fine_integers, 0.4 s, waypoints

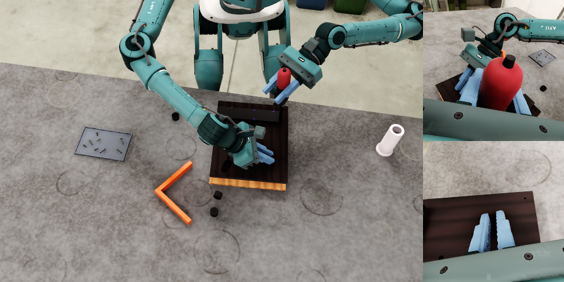R 579 -23 826, 3 73 -68, 100 -4 1, 11. L 482 -12 975, 53 -76 -39, -83 -56 -5, 33. Base. Camera 1154 -239 1830, -54 6 -84, 10 100 0
57893,-2339,82572,-17711,-17177,-7806,1132,48154,-1167,97464,19890,-11055,13613,3335,0,0,0

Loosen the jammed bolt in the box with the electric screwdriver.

58617,-2556,81835,-17752,-17278,-7749,1134,49043,-1394,97398,19859,-11096,13654,1007,-7,-14,-3
